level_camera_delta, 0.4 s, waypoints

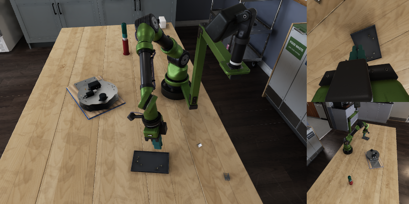R 16 689 539, 17 99 -4, -25 0 -97, 6. Camera 765, 0 65 76, 100 0 0

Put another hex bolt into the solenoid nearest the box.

R462458538499550500494
